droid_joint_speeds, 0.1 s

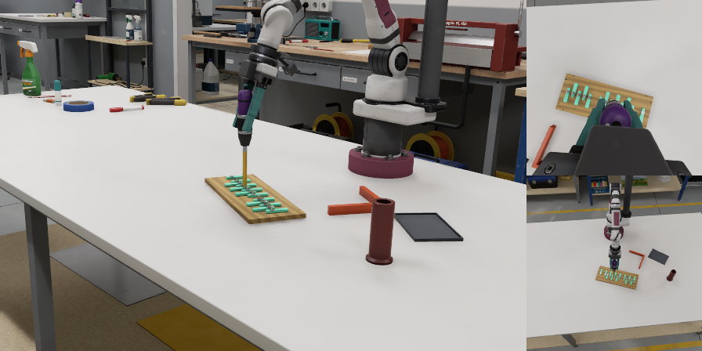R joints 5 21 110 -12 34 -1, 444 -43 928, 33 -6 -94, -17 -99 0, 32. Camera 1346 1030 1213, -64 -71 -27, -75 66 2

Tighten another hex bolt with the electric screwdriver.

[-0.03, 0.00, 0.01, -0.02, -0.01, 0.06, 0.67]
